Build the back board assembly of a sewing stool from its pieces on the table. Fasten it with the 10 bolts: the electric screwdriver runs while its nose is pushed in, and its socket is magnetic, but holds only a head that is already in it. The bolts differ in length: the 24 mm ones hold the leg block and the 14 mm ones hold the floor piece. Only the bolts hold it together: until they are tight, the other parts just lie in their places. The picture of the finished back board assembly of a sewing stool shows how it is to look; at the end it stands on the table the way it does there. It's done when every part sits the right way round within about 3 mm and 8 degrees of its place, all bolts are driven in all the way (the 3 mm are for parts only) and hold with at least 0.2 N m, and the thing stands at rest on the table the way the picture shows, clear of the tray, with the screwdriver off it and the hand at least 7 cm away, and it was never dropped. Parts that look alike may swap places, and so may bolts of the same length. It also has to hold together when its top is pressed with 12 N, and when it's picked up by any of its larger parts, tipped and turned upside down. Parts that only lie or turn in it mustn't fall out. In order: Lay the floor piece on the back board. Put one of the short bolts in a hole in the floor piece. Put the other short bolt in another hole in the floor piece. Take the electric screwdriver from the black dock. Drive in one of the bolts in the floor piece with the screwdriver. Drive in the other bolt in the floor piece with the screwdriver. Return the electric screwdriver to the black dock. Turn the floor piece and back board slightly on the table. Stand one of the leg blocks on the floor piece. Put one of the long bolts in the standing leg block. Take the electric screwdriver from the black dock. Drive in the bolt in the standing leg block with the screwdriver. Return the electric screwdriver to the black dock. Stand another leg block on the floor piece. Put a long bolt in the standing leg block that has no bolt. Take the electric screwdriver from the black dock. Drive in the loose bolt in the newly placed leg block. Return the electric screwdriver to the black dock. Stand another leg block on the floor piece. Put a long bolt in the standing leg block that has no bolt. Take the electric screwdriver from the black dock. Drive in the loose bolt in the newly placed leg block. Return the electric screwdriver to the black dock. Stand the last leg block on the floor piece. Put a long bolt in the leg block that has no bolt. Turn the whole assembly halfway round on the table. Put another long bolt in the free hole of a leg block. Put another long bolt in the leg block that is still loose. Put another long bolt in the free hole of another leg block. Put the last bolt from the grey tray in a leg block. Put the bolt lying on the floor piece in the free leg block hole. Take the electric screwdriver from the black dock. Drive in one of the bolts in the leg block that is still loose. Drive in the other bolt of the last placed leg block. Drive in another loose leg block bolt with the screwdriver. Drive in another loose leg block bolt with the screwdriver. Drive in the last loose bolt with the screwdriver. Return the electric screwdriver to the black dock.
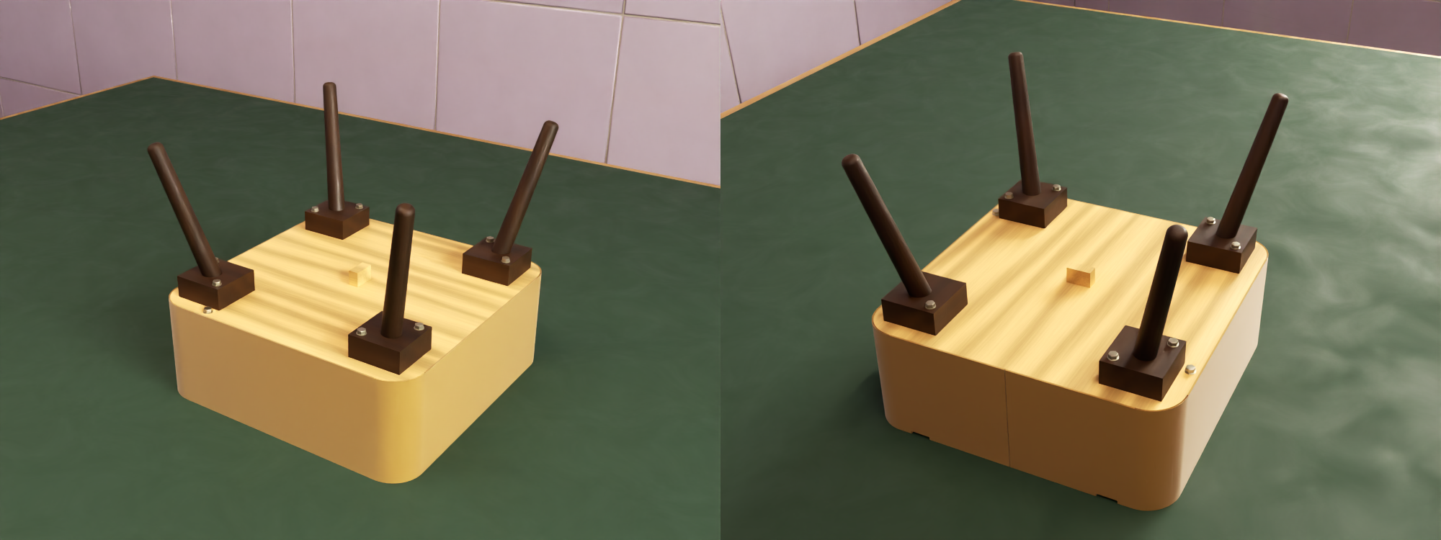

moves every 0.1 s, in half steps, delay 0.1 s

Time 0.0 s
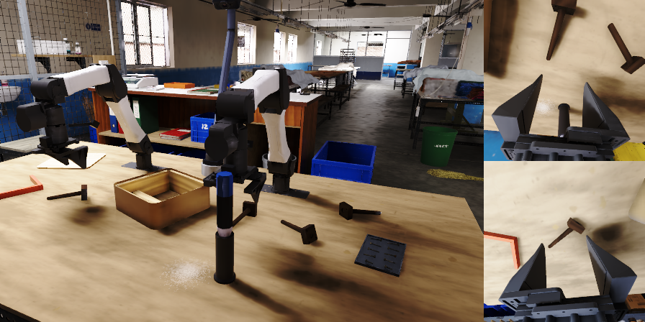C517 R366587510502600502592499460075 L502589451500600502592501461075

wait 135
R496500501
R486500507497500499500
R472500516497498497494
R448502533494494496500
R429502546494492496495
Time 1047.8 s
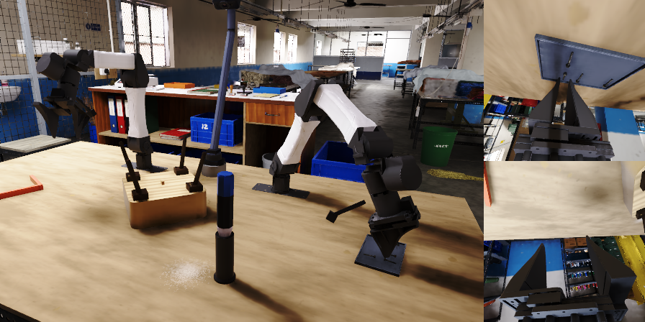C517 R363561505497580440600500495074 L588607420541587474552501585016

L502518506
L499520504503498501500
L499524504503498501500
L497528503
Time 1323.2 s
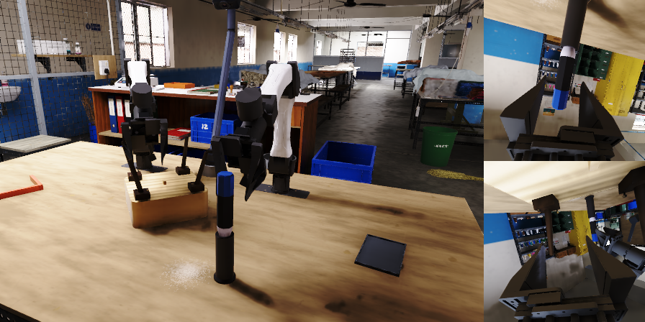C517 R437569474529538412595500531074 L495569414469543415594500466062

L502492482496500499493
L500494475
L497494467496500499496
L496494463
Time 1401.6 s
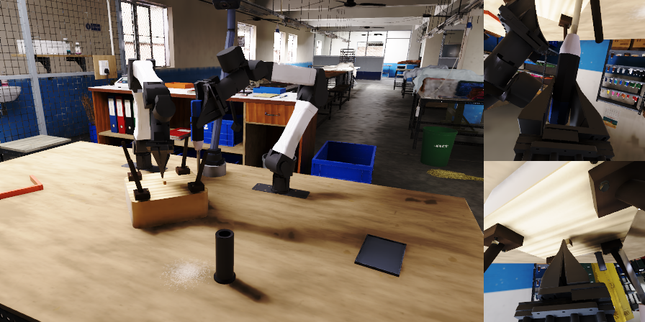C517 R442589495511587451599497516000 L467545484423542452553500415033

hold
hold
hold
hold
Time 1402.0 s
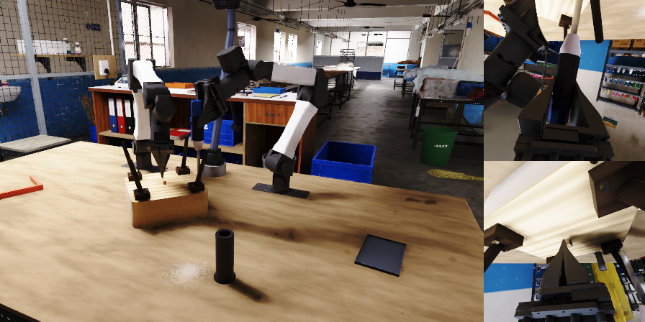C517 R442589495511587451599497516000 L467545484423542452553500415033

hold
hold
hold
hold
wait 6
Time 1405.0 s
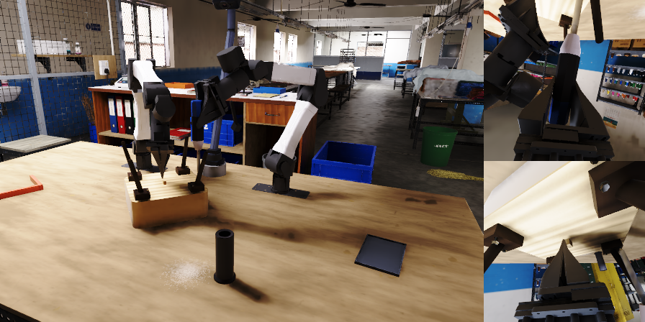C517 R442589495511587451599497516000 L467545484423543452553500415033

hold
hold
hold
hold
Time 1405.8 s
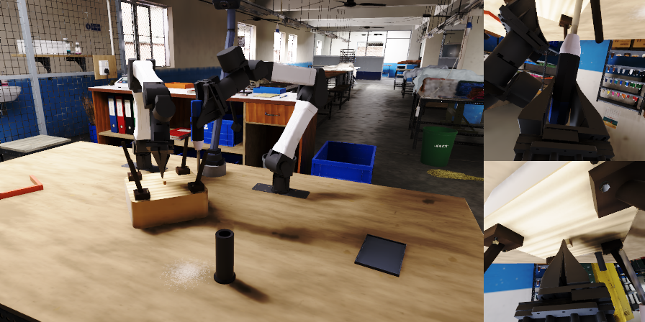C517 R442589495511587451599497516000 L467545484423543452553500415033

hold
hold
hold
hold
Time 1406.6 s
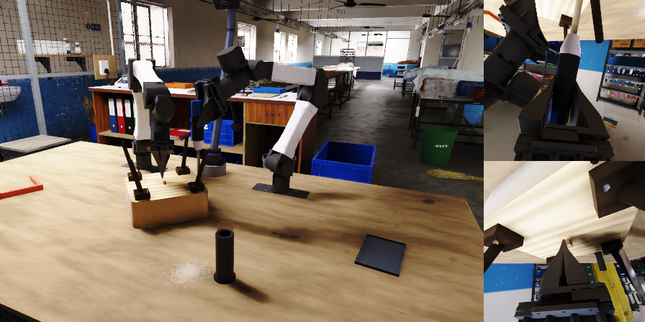C517 R442589495511587451599497516000 L467545484423543453552500415033

L485460495490500514500
L487458488
L497466484489498510500
L505474485491498505500
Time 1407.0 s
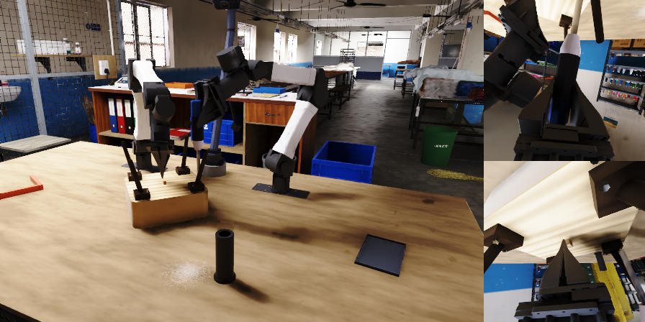C517 R442589495511587451599497516000 L467545484423542452553500415033

L510486492494498502500
L512494498498498501500
L508496506499500503500
L506494511501500504500
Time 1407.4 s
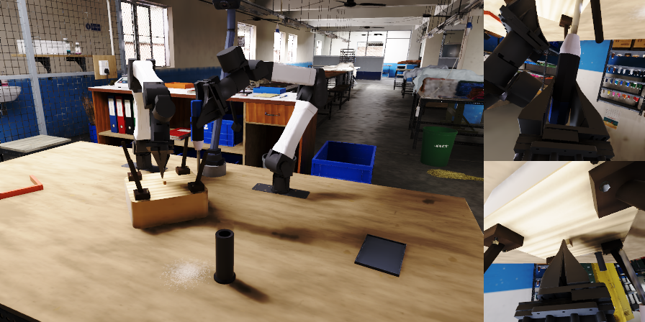C517 R442589495511587451599497516000 L467545484423543453552500415033

L500492511499500504500
L494486506498500507500
L486472503495500510500
L483462493492500513500
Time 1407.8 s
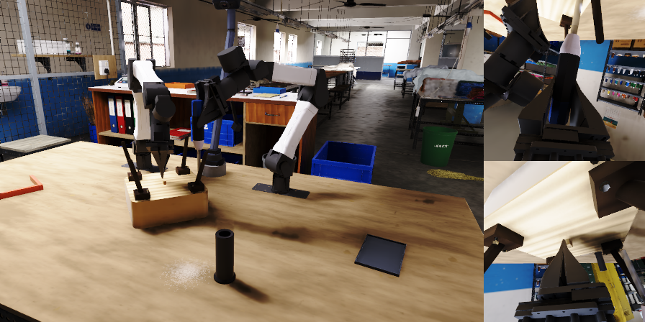C517 R442589495511587451599497516000 L467545485422542453552500415033

L484460484490498514500
L486458479
L491460480489498510500
L497464480488496508500
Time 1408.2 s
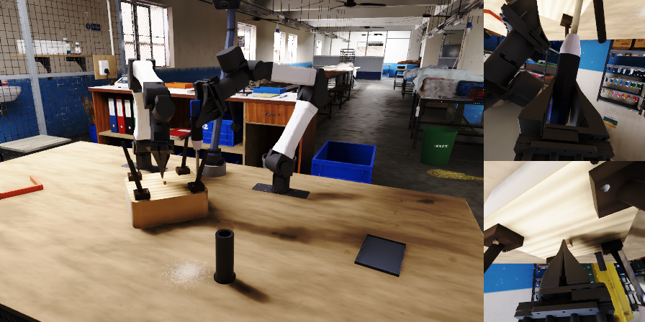C517 R442589495511587451599497516000 L466545484423542452553500415033

L504474486489498506500
L511482490492498503500
L513490495496498501500
L511496502498500501500
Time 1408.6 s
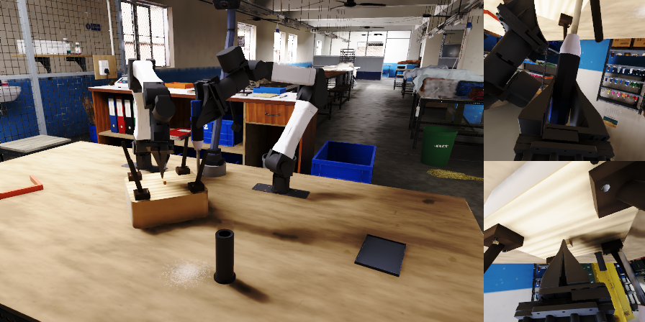C517 R442589495511587451599497516000 L467545483423542452553499415033

L508496510501502502500
L500494513501502504500
L491486512500502506500
L485478505498502511500
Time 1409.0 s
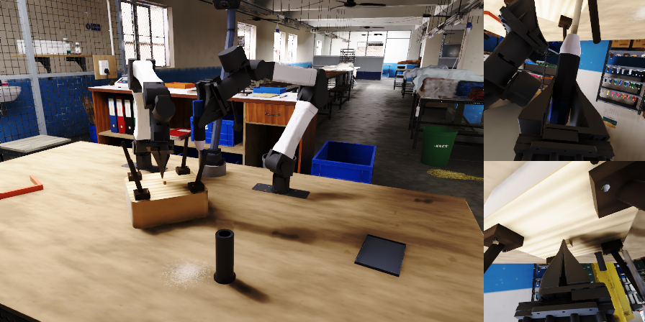C517 R442589495511587451599497516000 L468545484423543453553500415033

L481468500494502513500
L482460491490500514500
L484458484488498515500
L490460482488498513500
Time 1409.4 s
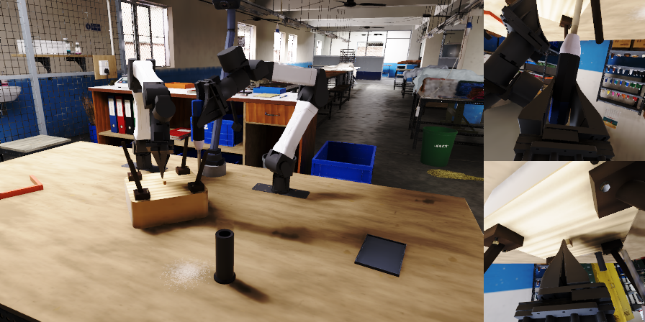C517 R442589495511587451599497516000 L467545484423542452553500415033

L493466487491500510500
L496472495493500509500
hold
hold
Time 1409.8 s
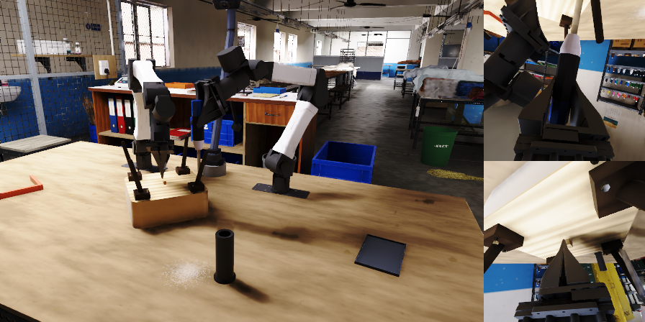C517 R442589495511587451599497516000 L467545484423542452552500415033

hold
hold
hold
hold
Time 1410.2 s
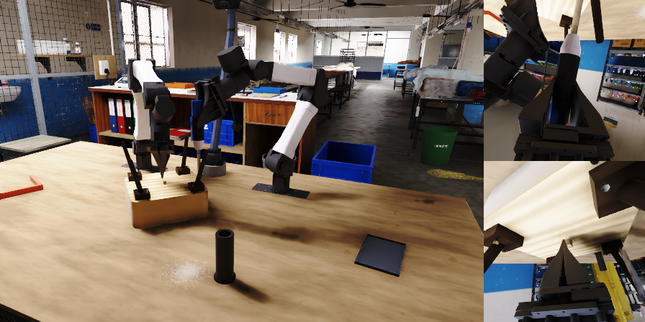C517 R442589495511587451599497516000 L467545484423542452552500415033

hold
hold
hold
hold
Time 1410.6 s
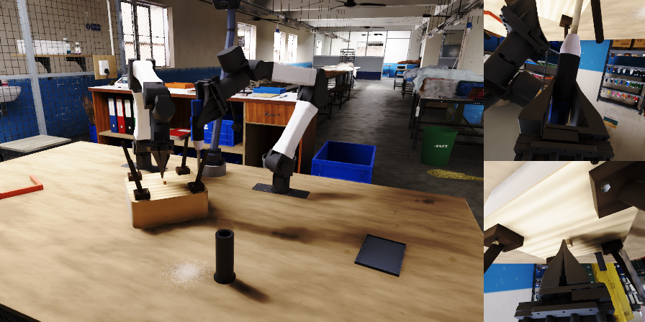C517 R442589495511587451599497516000 L467545484423542452552500415033

hold
hold
hold
hold
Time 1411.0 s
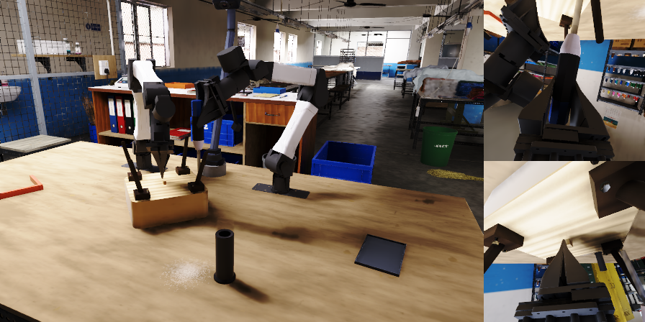C517 R442589495511587451599497516000 L467545484423542452552500415033

hold
hold
hold
hold
hold
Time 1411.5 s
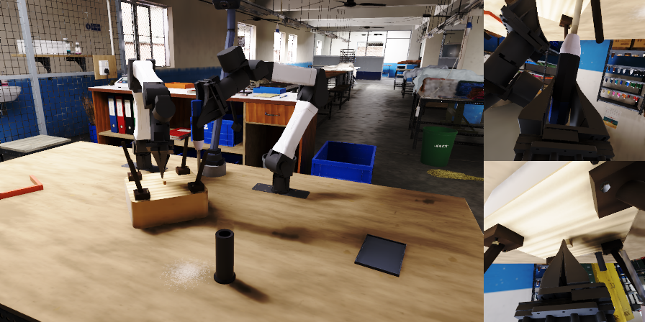C517 R442589495511587451599497516000 L467545484423542452552500415033

hold
hold
hold
hold
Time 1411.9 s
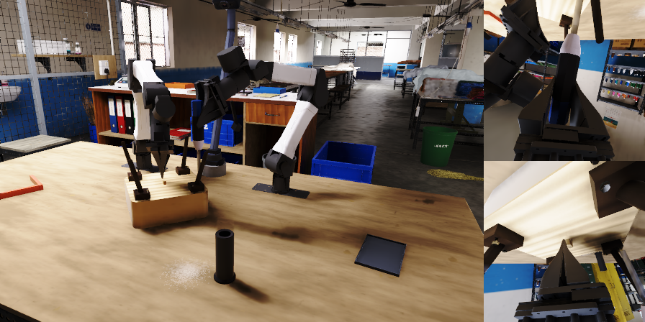C517 R442589495511587451599497516000 L467545484423542452552500415033

hold
hold
hold
hold
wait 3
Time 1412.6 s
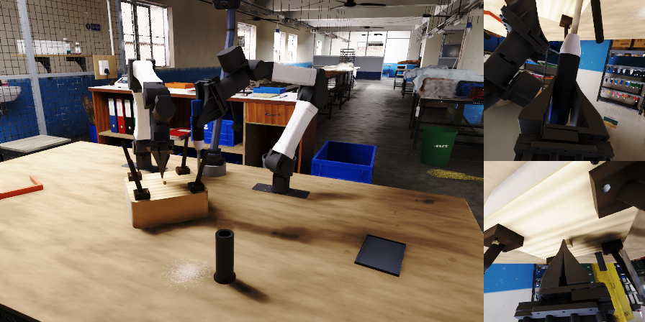C517 R442589495511587451599497516000 L467545484423542452552500415033

hold
hold
hold
hold
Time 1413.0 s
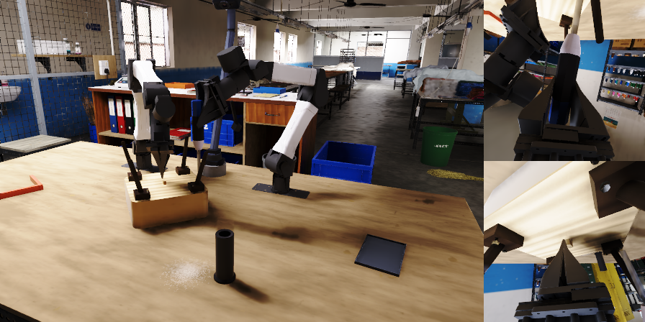C517 R442589495511587451599497516000 L467545484423542452552500415033

hold
hold
hold
hold
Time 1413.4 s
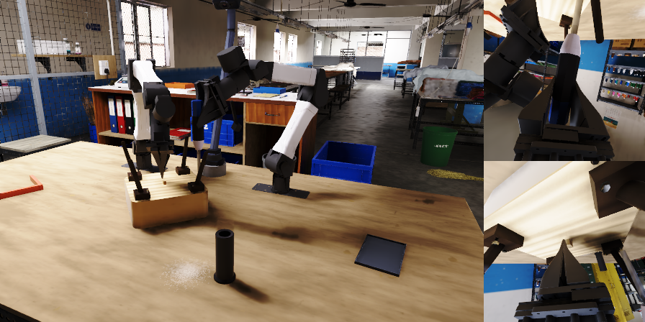C517 R442589495511587451599497516000 L467545484423542452552500415033

hold
hold
hold
hold
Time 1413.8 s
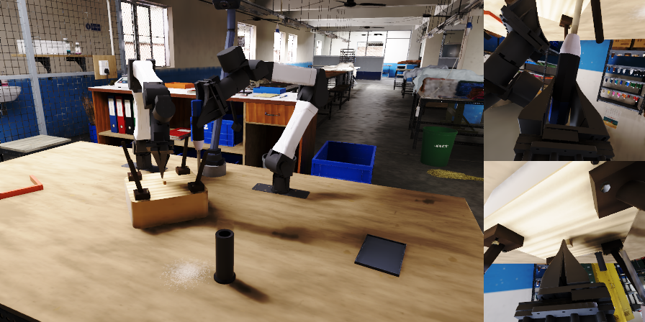C517 R442589495511587451599497516000 L467545484423542452552500415033

hold
hold
hold
hold
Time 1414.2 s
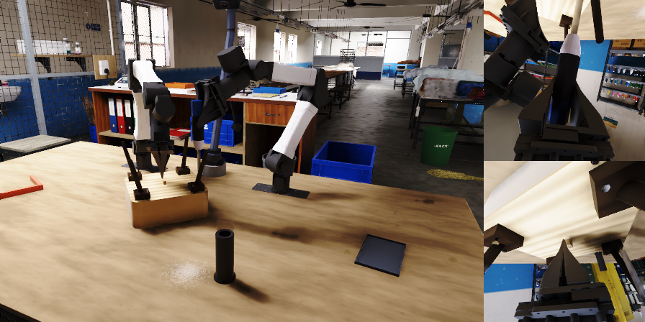C517 R442589495511587451599497516000 L467545484423542452552500415033

hold
hold
hold
L495468491
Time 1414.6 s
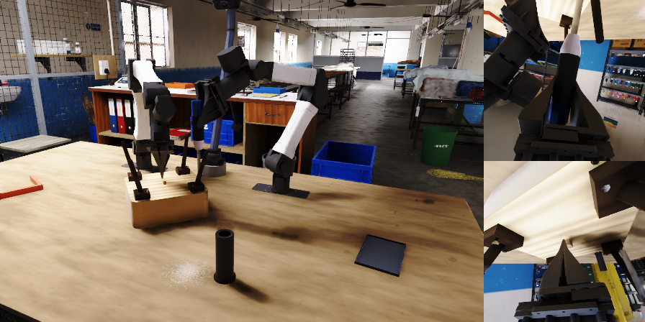C517 R442589495511587451599497516000 L467545484423542452552500415033

L490460484489498512500
L489458481488498513500
L493460479487498511500
L501472485490498508500
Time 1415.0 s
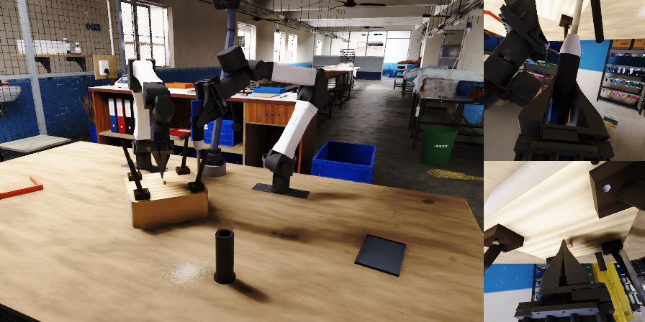C517 R442589495511587451599497516000 L467545484423542452553500415033

L509488495494500502500
L508494506498500501500
L504494511501500502500
L498490511501500504500
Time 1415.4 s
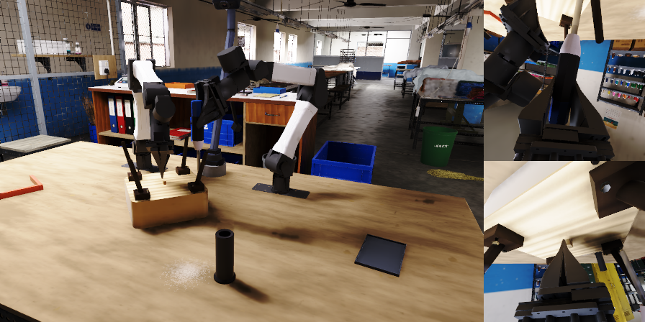C517 R441589495511587451599497516000 L467545484423542453552500415033

L493484509499502509500
L489476504498502511500
L484464497492500513500
L484458491490498514500
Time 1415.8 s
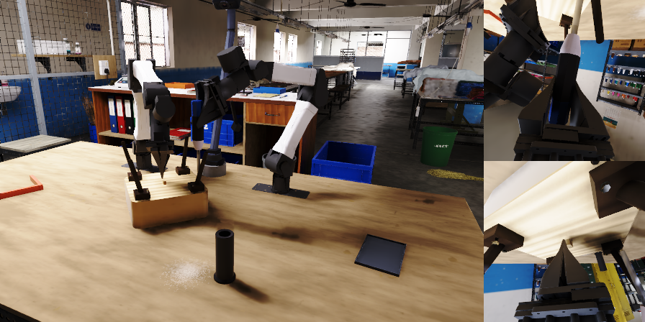C517 R441589495511587451599497516000 L467545484422542453552501415033

L488456483488498513500
L491458480488498513500
L493464479487498511500
L500472481489498506500
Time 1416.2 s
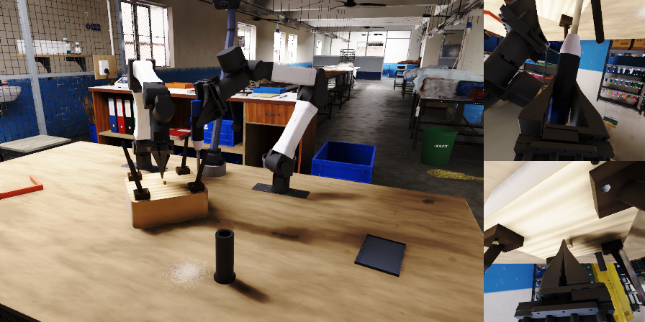C517 R441589495511587451599497516000 L467545484423542452553500415033

L505486485492498503500
L510494492496498499500
L510498499497498499500
L508500504500500500500
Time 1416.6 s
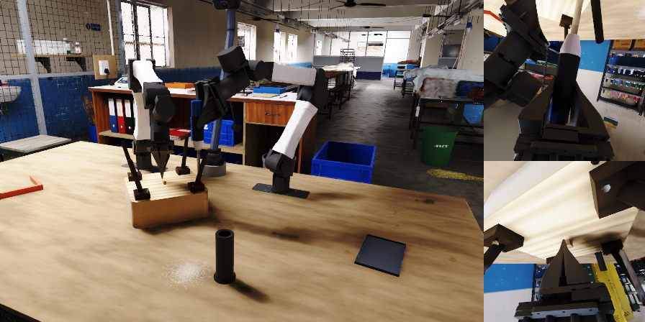C517 R441589495511587451599497516000 L467545484423542453552500415033

L503498509501500502500
L498492511499502504500
L492484507499500509500
L486474503495500510500
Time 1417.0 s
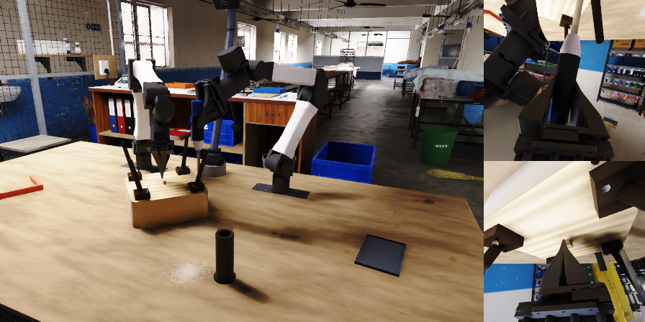C517 R441589495511587451599497516000 L467545484422542453552501414033

L483462495492500513500
L485458488490498514500
L489458481488498513500
L495464480489498510500
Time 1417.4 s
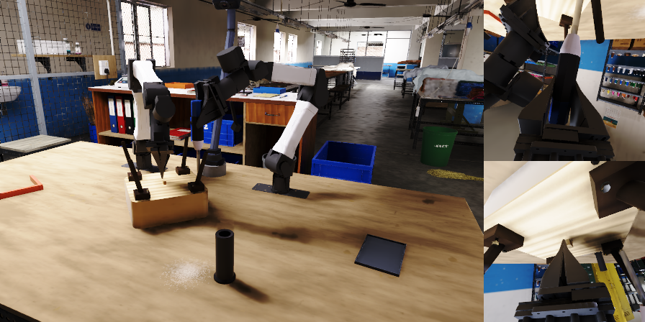C517 R441589495511587451599497516000 L467545484423542452553500415033

L500472483489498506500
L502476487491498505500
L501478496494500506500
L499480498496500506500
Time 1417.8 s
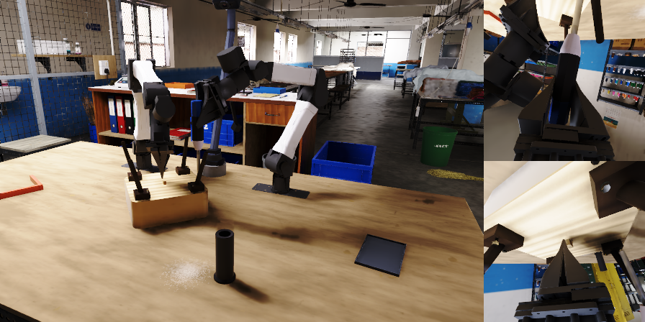C517 R441589495511587451599497516000 L467545484423542452553500415033

hold
hold
hold
hold
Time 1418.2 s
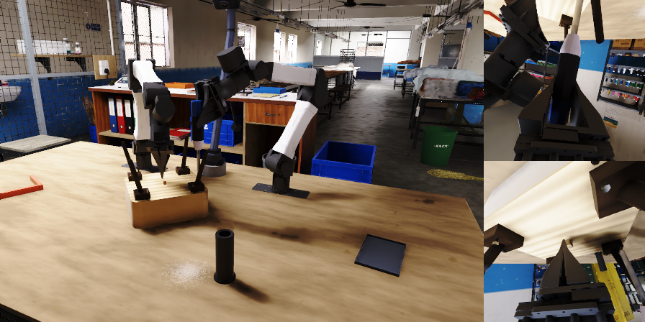C517 R441589495511587451599497516000 L467545484423542452552500415033

hold
hold
hold
hold
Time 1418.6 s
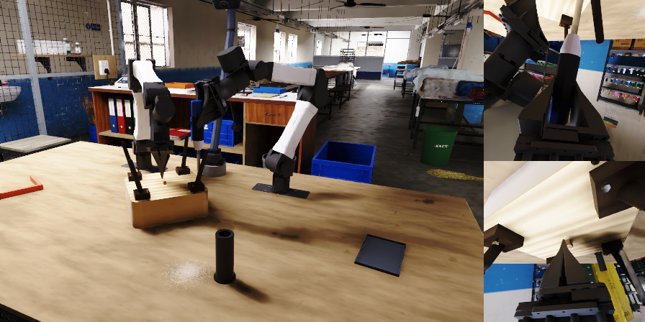C517 R441589495511587451599497516000 L467545484423542452552500415033

hold
hold
hold
hold
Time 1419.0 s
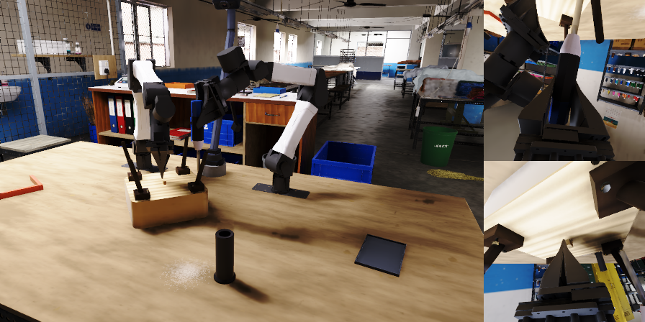C517 R441589495511587451599497516000 L467545484423542452552500415033

hold
hold
hold
hold
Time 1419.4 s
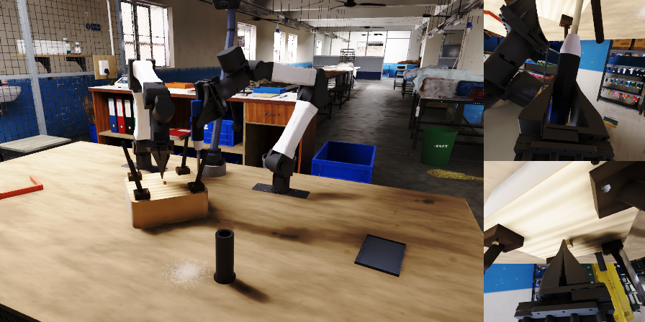C517 R441589495511587451599497516000 L467545484423542452552500415033

hold
hold
hold
hold
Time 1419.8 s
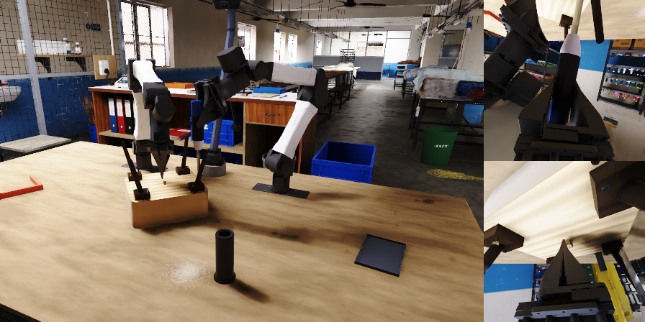C517 R441589495511587451599497516000 L467545484423542452552500415033

hold
hold
hold
hold
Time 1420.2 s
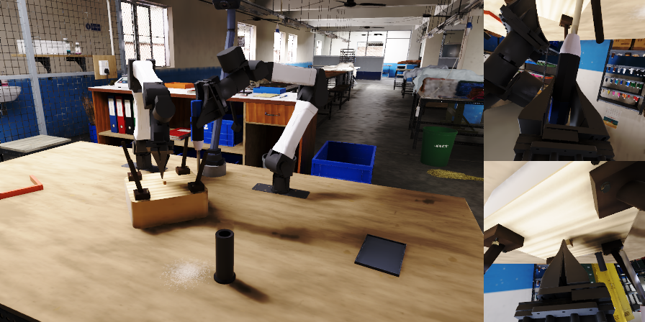C517 R441589495511587451599497516000 L467545484423542452552500415033

hold
hold
hold
hold
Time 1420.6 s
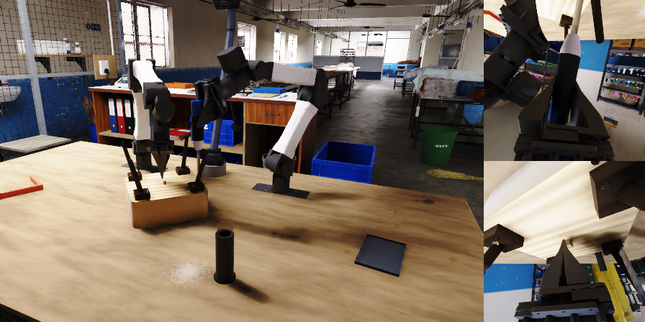C517 R441589495511587451599497516000 L467545484423542452552500415033

hold
hold
hold
hold
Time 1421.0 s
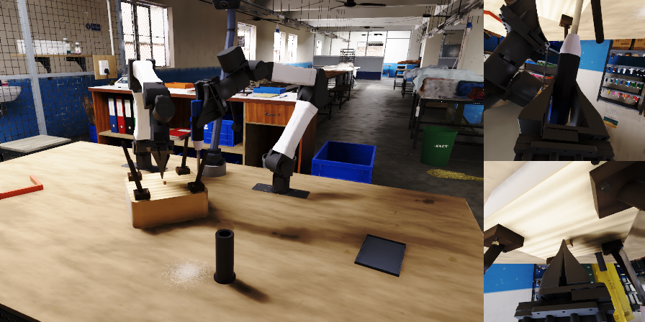C517 R441589495511587451599497516000 L467545484423542452552500415033

hold
hold
hold
hold
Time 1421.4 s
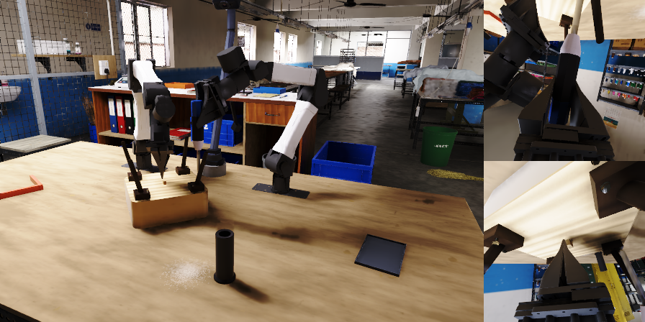C517 R441589495511587451599497516000 L467545484423542452552500415033

hold
hold
hold
hold
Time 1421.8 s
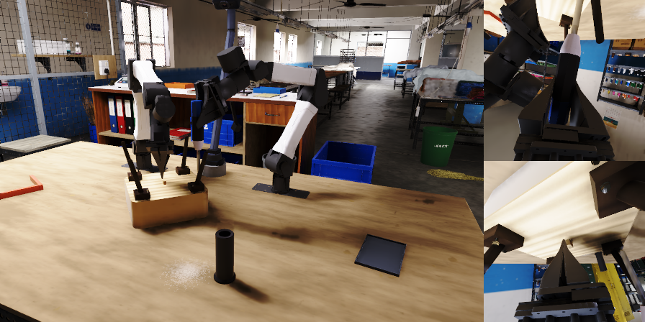C517 R441589495511587451599497516000 L467545484423542452552500415033

hold
hold
hold
hold
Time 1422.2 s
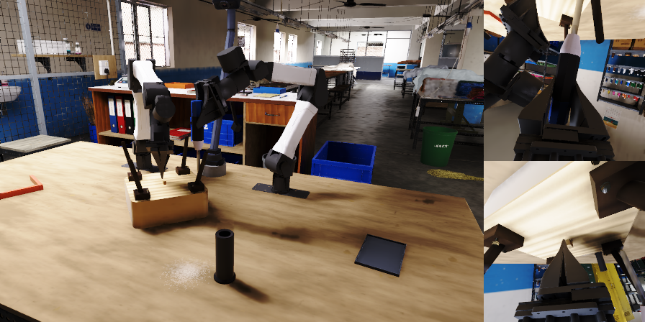C517 R441589495511587451599497516000 L467545484423542453552500415033

hold
hold
hold
hold
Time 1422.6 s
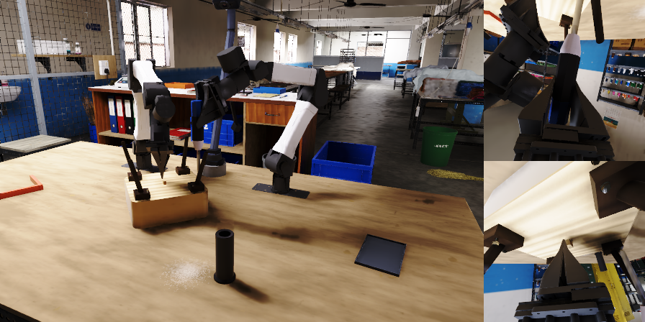C517 R441589495511587451599497516000 L467545484423542453552500415033

L497478499494500508500
L490472501496502512500
L487464498494500513500
L483458489491498516500
